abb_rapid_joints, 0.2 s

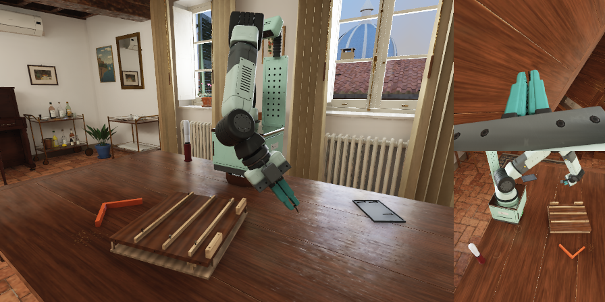R joints -34 54 -6 93 62 50 -64, 397 351 141, -27 55 -79, -63 52 57, 7. Camera 928 534 406, -80 -55 -24, -57 82 -1
MoveAbsJ [-34.0,53.6,-6.5,93.4,61.6,50.3,-63.5], vmax, fine, tool0;
g_MoveTo 6.5;

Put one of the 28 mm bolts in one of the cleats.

MoveAbsJ [-30.5,55.0,-7.8,88.2,56.8,52.4,-76.0], vmax, fine, tool0;
g_MoveTo 7.3;
